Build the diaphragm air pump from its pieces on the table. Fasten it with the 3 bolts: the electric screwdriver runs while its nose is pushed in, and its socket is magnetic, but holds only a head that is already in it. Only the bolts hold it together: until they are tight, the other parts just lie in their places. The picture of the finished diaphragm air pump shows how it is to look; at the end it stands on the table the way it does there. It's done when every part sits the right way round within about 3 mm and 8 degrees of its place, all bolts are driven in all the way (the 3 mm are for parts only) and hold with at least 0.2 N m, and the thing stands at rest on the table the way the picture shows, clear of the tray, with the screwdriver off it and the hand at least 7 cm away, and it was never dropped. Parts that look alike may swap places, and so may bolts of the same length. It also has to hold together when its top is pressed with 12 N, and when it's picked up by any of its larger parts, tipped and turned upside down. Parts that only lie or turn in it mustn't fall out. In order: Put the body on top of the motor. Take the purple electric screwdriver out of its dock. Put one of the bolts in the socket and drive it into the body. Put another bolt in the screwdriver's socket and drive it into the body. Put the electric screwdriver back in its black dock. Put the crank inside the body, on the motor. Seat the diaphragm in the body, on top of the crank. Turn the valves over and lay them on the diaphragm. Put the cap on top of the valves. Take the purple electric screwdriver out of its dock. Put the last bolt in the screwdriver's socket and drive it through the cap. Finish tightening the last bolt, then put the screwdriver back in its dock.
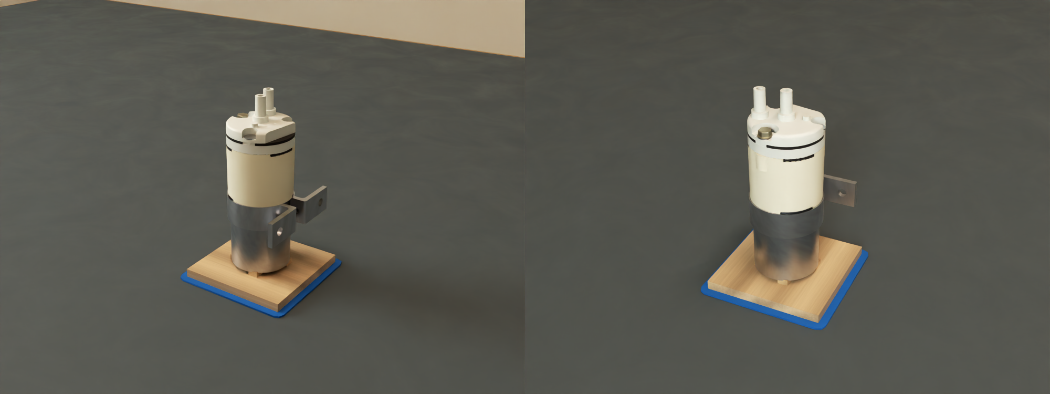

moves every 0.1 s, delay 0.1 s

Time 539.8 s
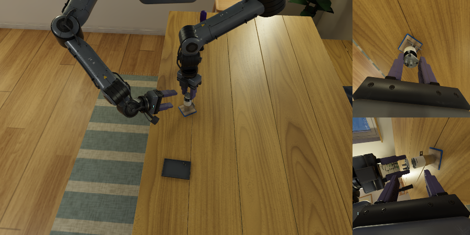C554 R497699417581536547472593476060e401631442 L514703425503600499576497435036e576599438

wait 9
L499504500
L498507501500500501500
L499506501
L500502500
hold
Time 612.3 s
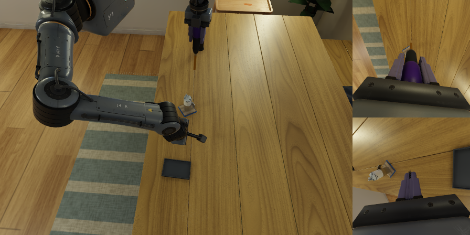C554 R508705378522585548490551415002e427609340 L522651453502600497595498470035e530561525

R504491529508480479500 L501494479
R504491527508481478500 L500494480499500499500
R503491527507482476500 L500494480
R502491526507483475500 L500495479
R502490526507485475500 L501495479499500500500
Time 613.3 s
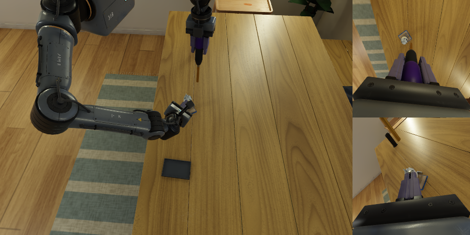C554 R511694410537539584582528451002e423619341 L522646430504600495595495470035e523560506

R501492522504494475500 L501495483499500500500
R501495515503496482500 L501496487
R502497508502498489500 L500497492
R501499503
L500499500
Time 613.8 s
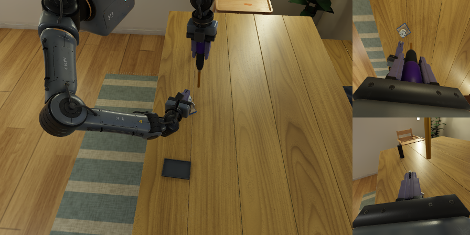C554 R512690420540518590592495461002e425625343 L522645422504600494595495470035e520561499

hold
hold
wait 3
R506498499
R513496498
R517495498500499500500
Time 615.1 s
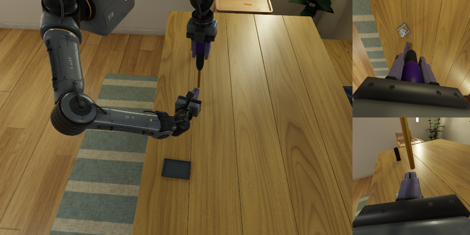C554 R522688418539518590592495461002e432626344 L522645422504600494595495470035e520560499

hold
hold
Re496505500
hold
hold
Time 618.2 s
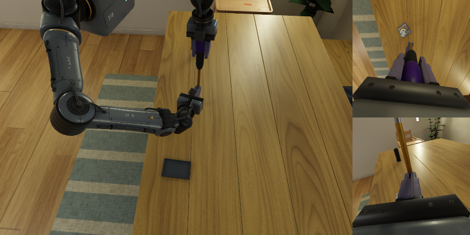C554 R523684419538519590592496462002e430625344 L522643422503600494595495470035e519560499

R500496501
hold
hold
L500504500
hold
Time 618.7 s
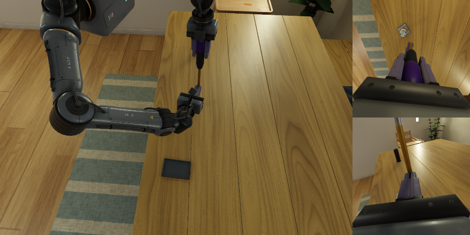C554 R523684419538519590592496462002e430625344 L523643422504600494595495470035e519560499

R500499500
hold
R500499501
hold
hold
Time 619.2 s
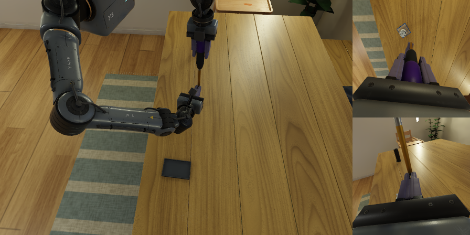C554 R523684419538518590592496462003e430625344 L523644422504600494595495470035e519560499

hold
R500499500501500500514
R500499500501500500512
hold
hold
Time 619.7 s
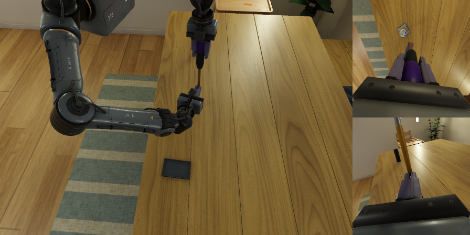C554 R523684419538518590592496462003e430625344 L522644422504600494595495470035e520560499

L500501499
hold
R499501498
R498501492
R496501487 L500499500
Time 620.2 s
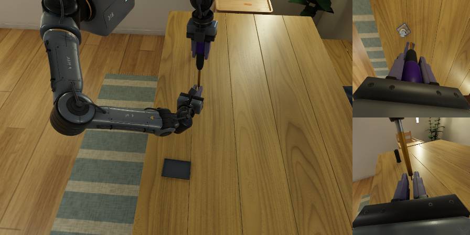C554 R523683419538518591592496462014e430625344 L522645422504600494595495470035e520561499

R495501484
R495502486
R497501492
hold
R500500500
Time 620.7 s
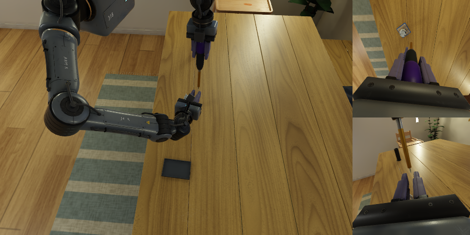C554 R521684412538518591592496462014e427624343 L522645422504600494595495470035e520561499

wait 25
R500500500500500500540
R499502500501499504540 L499501500500505500500
R497505499502498510540 L496503501501511499500
R495508498504497517540 L493507502502519499500
R493511497505496524534 L489510502502527500500
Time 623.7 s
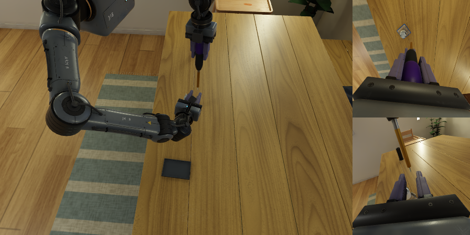C554 R520686412534519592593507464033e428624343 L521646422504600495591494459035e520561499

R492512497504496527500 L487511503502530500500
R491512497504496528500 L486510503502531500500
R491512495503496528500 L486510502502531500500e493495496
R492512494501496528500 L487510503502530500500
R492512494500496528500 L488511503502528500500
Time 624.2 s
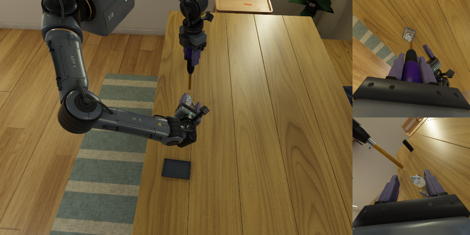C554 R515692410516525596578556473060e435625345 L514652423501600497553497415035e518559497

R492512495500496528500 L489512502501526501500
R492511496498497528500 L492516502501518501500
R492511496497497528500 L497520502501508500500
R492510496497497524500 L499519501500503500500
R494507497497498517500 L501514500e502505496
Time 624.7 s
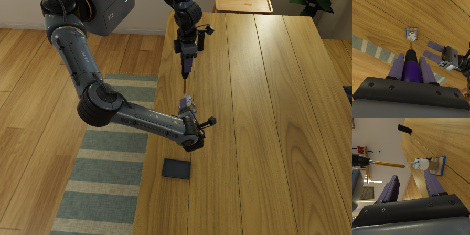C554 R511699407495530595540588475060e448623350 L510662425500600499522499402035e517561494

R497504498498499510500 L501508499
hold
hold
hold
hold
hold
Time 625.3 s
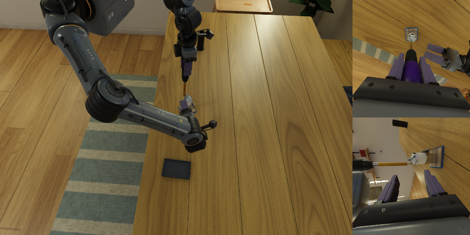C554 R510700406490531595529592473060e453622352 L510665424500600499522499402035e517563493

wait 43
B500500501
B501499503
hold
hold
hold
hold
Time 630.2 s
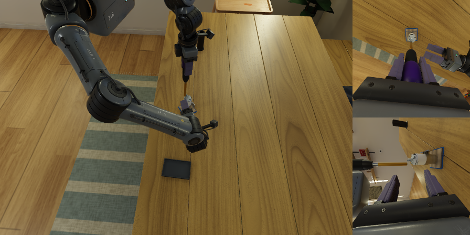C554 R510700406489531594530592473060e454622352 L510665425500600499522499402035e518563493

hold
hold
hold
hold
hold
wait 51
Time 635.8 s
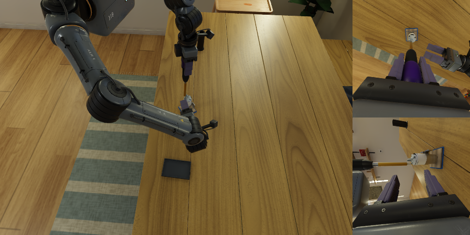C554 R510700406489531595530592473060e454622352 L510665425500600499522499402035e518563493

hold
hold
R500503500 L500502500
R500506500e500506500 L500505500
R500507500 L500506500
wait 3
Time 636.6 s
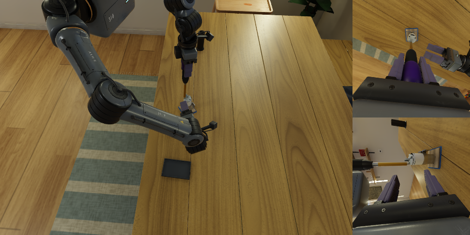C554 R510703406489531595530592473060e454624352 L510667425500600499522499402035e518565493

hold
hold
L500500500
L500502500
L500504500
L500505500
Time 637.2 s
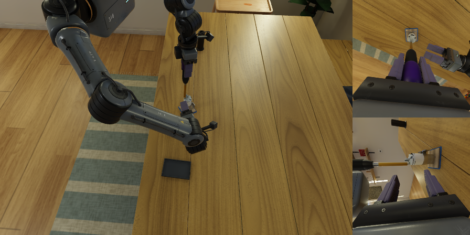C554 R510703406489531595530592473060e454624352 L510668425500600499522499402035e518565493

L500505500
L500505500
hold
hold
hold
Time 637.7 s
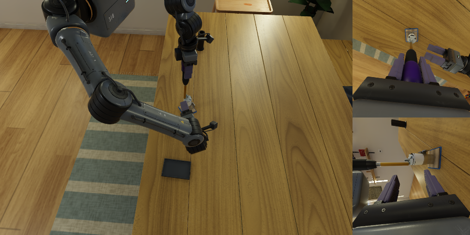C554 R510703406489531594530592473060e454624352 L510669425500600499522499403035e518566492

L500504500
hold
L499504500
hold
L500504501
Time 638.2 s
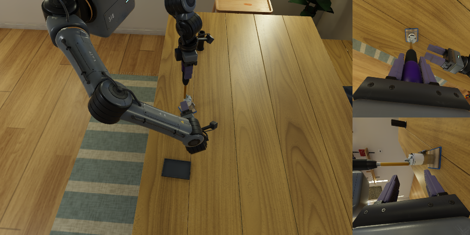C554 R510703406489531594530592473060e454624352 L511670424500600499522500403035e518567492

L500504501
hold
L499504500
hold
L500505500
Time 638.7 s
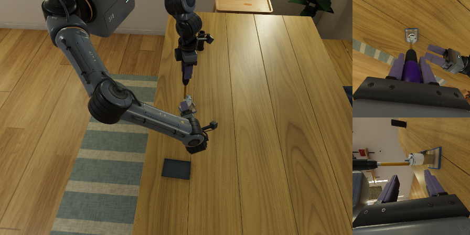C554 R510703406489531594530592473060e454624352 L510670425500600499522499403035e518567492

hold
hold
L499504501
hold
hold
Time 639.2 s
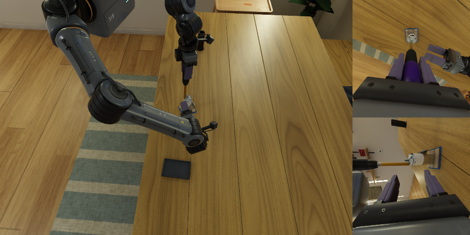C554 R510703406489531594530592473060e454624352 L511670424500600499522500403035e518567492

L500505500
hold
hold
hold
hold
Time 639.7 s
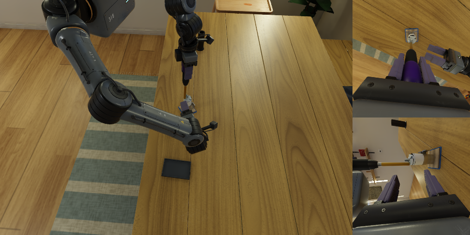C554 R510703406489531594530592473060e454624352 L511670424499600500522500403035e518567492

L499505501
hold
hold
L500505500
hold
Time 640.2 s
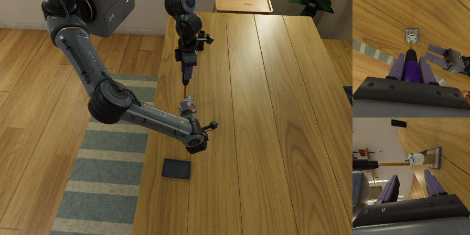C554 R510703406489531594530592473060e454624352 L510670425500600499522499403035e518567492

hold
L499506501
hold
L499505501
hold
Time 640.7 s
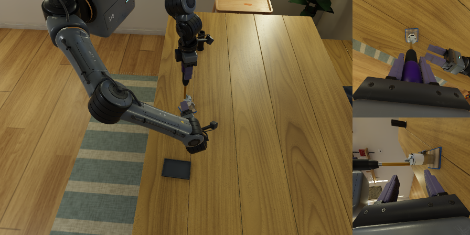C554 R510703406489531594530592473060e454624352 L511671424500600499522500403035e518567492

hold
L500505500
hold
hold
hold
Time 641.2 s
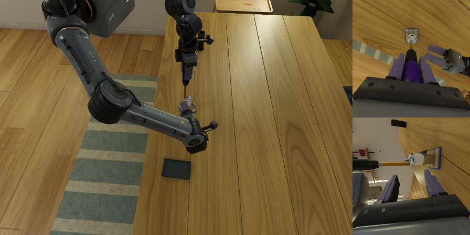C554 R510703406489531594530592473060e454624352 L511671424499600500522500403035e518567492

L499505501
hold
hold
L500505500
hold
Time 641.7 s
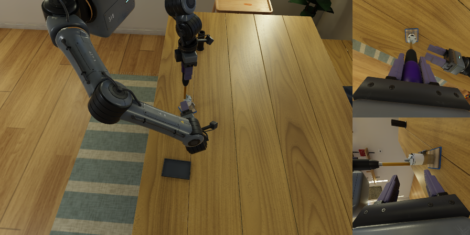C554 R510703406489531594530592473060e454624352 L510671425500600499522499403035e519567492

hold
L499505501
hold
hold
L500506500
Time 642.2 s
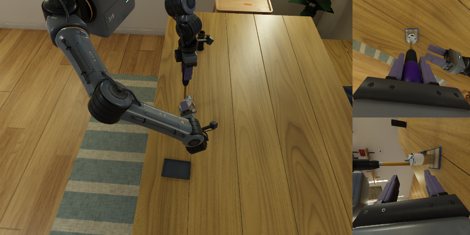C554 R510703406489531594530592473060e454624352 L511671425500600499522499403035e519567492

hold
L499505501
L499505501
hold
hold
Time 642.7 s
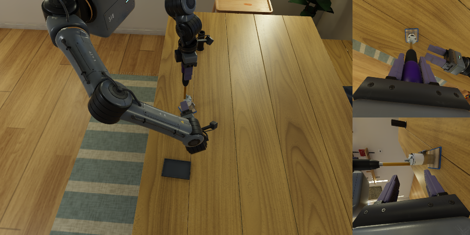C554 R510703406489531594530592473060e454624352 L510671424500600499522499403035e519568492

hold
L500506500
hold
hold
hold
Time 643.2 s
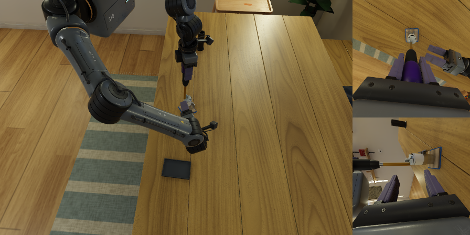C554 R510703406489531594530592473060e454624352 L511671424499600500523500403035e519568492

hold
hold
hold
hold
L499502501
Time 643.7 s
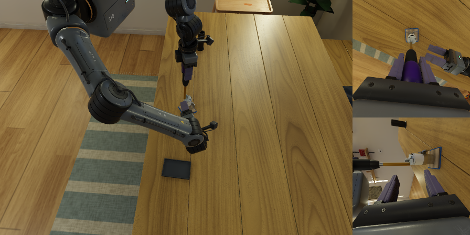C554 R510703406489531594530592473060e454624352 L511671424499600500522500403035e519568492

L499498501
L500502500
L500508500
L500504500
L500498500
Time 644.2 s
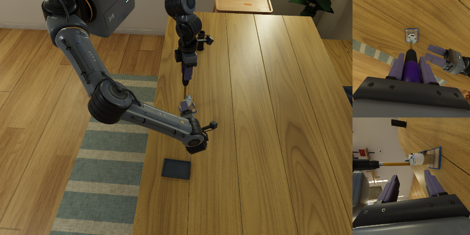C554 R510703406489531594530592473060e454624352 L510671424499600500523500403035e519568492

L500502501
L500508501
L500504500
L500498500
L500502500
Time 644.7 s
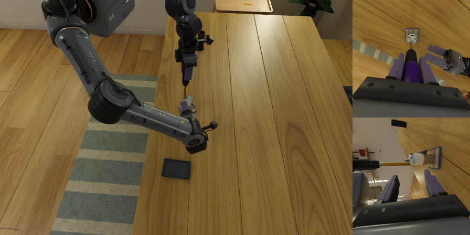C554 R510702406489531594530592473060e454624352 L511671424499600499523500403035e519568492

L500508500
L500504500
L499498500
L499502501
L500508501
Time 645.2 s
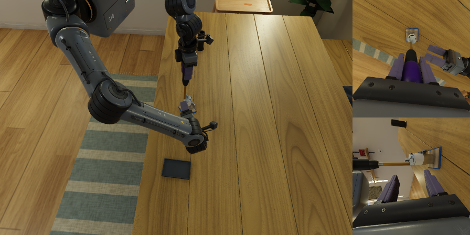C554 R510703406489531594530592473060e454624352 L510670424500600500523500403035e519568492

L500504500
L500498500
L500502500
L500508500
L500504500
